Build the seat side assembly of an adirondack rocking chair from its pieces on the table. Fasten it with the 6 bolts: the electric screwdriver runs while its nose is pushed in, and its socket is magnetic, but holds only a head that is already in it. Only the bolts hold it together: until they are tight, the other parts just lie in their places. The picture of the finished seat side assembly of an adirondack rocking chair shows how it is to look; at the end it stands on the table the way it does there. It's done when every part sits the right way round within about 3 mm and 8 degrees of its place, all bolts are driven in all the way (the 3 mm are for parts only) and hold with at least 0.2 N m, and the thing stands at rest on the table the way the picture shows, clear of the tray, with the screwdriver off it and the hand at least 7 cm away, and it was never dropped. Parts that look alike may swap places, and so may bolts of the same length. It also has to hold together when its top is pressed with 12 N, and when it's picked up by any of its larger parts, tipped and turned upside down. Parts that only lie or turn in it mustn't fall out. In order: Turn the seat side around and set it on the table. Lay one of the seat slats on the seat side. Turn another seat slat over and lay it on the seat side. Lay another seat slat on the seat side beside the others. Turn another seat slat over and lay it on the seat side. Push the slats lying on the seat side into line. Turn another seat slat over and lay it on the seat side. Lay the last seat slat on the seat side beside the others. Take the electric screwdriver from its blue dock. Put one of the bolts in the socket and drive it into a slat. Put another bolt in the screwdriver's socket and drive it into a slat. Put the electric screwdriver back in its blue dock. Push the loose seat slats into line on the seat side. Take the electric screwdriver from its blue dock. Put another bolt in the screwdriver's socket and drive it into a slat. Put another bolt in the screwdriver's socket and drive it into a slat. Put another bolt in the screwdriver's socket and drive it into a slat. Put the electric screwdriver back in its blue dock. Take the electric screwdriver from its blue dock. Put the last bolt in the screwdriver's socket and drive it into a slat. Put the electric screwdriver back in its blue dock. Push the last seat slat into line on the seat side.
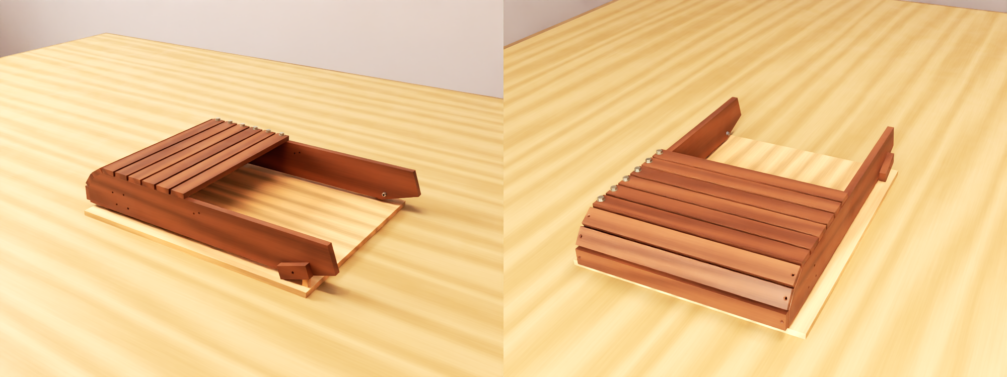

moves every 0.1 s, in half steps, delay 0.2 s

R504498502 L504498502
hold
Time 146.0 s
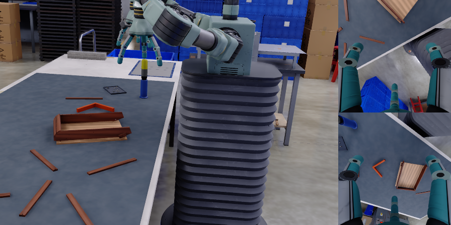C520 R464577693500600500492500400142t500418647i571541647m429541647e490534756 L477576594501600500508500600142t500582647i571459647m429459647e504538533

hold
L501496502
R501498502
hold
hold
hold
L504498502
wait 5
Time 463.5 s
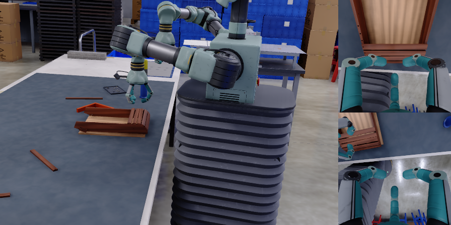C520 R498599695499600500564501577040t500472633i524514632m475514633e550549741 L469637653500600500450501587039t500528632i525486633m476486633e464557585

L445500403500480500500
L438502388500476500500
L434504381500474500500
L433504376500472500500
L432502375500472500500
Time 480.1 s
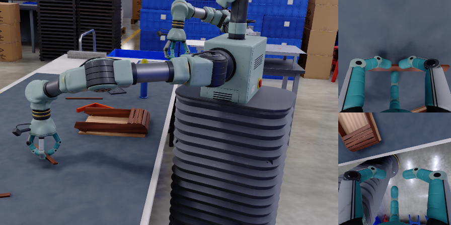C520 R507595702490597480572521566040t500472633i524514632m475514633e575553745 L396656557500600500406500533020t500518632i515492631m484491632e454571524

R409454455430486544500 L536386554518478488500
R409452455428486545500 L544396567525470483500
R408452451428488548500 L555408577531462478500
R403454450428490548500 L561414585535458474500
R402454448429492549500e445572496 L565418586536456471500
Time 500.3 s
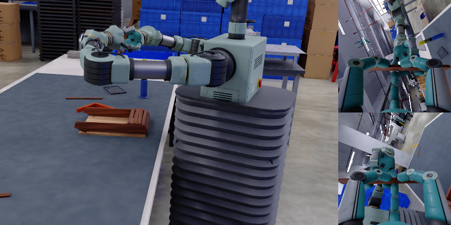C520 R452572656459502409511599497018t500483631i514507631m484509632e540586736 L459563654544501590510599494028t500522633i519489632m481489632e451572533

hold
Lm497498500
Lt500501500
L500498497t500502500i502499500m498499500
L497496490m498499500
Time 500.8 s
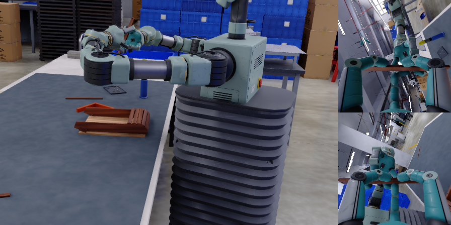C520 R452572656459502409511599497018t500484631i514507631m484510632e540586736 L459563654544501590510599494036t500526632i522487633m478487633e451572533

L491496479
L484496464
L477496449
L470496437
L466496430
L466496430
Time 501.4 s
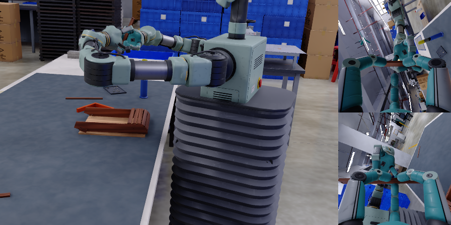C520 R452572656459502409511599497018t500484631i514507631m484510632e540586736 L456563648544501590510599494039t500528632i524486633m476486633e452572528

L471498436
L478498448
L487498464
L494498479
hold
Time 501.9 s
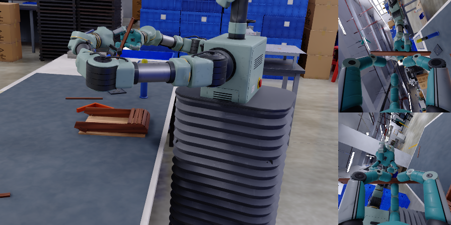C520 R452572656459502409511599497018t500484631i514507631m484510632e540586736 L450563636544501590510599494039t500528632i524486633m476486633e455573520

hold
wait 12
R504500499502500499500 L503498497498500501500
R504508499506496495500 L504502489493500503500
R506520501514492489500 L504510473482500509500
R503538503524486478500 L506522454469500515500
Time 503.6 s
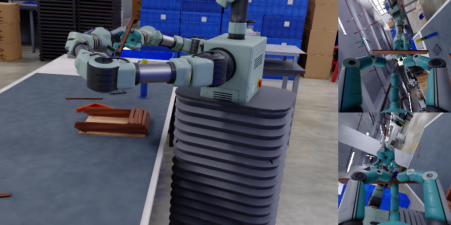C520 R452572656459502409512599497018t500484631i514507631m484510632e540586736 L449563634544501590510599494039t500528632i524486633m476486633e456572519

R503556503534480469500 L508534434455500524500
R503574503547476459500 L512546416443500528500
R503584503555474453500 L513554402434500533500
R505590506561474451500e431412453 L511556396428500535500
R505594506562476450500 L510554394427500536500e534426472
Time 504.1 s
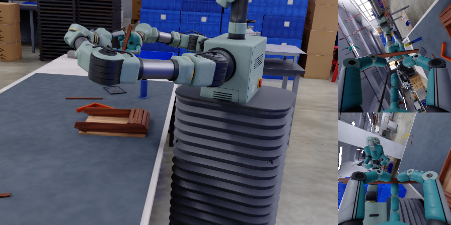C520 R453582656472526408527594519018t500484631i514507631m484510632e534576733 L450570623542529586498595469039t500528632i524486633m476486633e461562511

R505596509565478450500 L511552396425500538500
R502598506566478451500 L515552398425500538500
R501596504567480453500 L521554398425500538500
R500598500569480455500 L522556400425500538500
R501600502572482455500 L522556403425500538500
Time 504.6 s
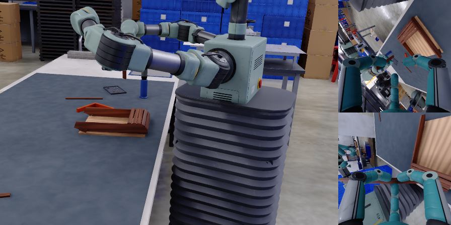C520 R454603657502567426548564559017t500484631i514507631m484510633e519562720 L452583602529575560478566428039t500528632i524486633m476486633e468549505

R504602502573482456500 L520554407427500536500
R507604502574484461500 L520550414431500533500
R507598502572484465500 L519544425443500528500e507456518
R510588502567486469500 L515534442455502521500
R510574502557488475500 L510522458470502514500
